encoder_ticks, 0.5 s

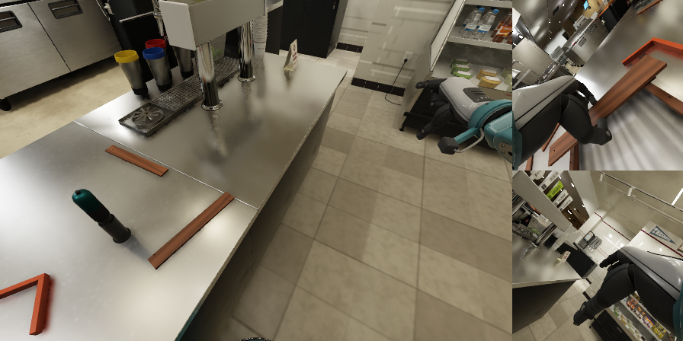R joints 26 62 -9 117 26 -45 41, 587 -380 315, 64 0 -77, 77 0 64, 72, tips 15 -12 123, 15 105 124, 6 44 75. L joints -43 2 83 106 79 -57 -41, 25 625 80, 14 11 -98, -78 -60 -18, 20, tips 16 -22 107, 17 -70 108, 6 -45 63. Torso joints 299. Base. Head 0 48. Camera 150 0 593, 67 0 -74, 0 -100 0
2345,2750,1941,3379,2345,1533,2519,72,15,-12,123,15,105,124,6,44,75,1561,2073,2988,3252,2946,1396,1586,20,16,-22,107,17,-70,108,6,-45,63,299,0,0,2048,2047,2595

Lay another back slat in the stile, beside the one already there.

2345,2750,1941,3379,2345,1533,2520,72,15,-12,124,15,106,124,6,44,74,1566,2071,2982,3246,2941,1401,1580,6,16,-31,103,19,-60,104,6,-45,63,299,0,0,2048,2047,2595
